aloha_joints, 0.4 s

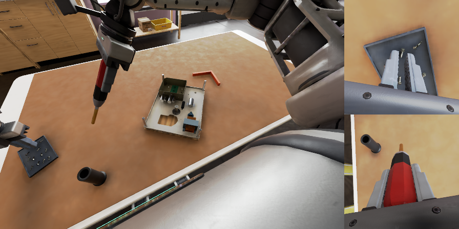R joints 101 31 -91 100 -63 62 -30, 417 25 1035, -6 57 -82, 100 10 -1, 31. L joints 73 53 -90 64 -93 73 7, 512 409 787, 0 0 -100, -8 -100 0, 11. Torso joints 383. Base. Head -25 54. Camera 106 -31 1247, 53 -25 -81, -42 -91 0
[1.273, 0.920, -1.571, 1.118, -1.627, 1.276, 0.125, 0.10, 1.763, 0.535, -1.587, 1.749, -1.098, 1.078, -0.517, 0.28, 0.383, 0.000, 0.000, 0.000, -0.437, 0.944]

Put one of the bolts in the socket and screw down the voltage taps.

[1.248, 0.913, -1.573, 1.104, -1.629, 1.249, 0.134, 0.13, 1.763, 0.537, -1.585, 1.750, -1.096, 1.077, -0.517, 0.00, 0.384, 0.000, 0.000, 0.000, -0.435, 0.944]
